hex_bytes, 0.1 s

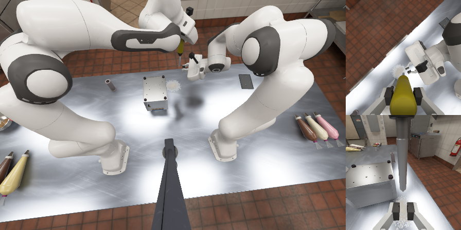R 75 678 633, -95 27 14, 15 1 99, 12. L 45 466 640, 29 89 36, 78 0 -63, 32. Camera 889, 0 92 39, 100 0 0

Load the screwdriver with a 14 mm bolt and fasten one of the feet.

79B82474B7EE78C851D137C67E87D37F2800817FFF
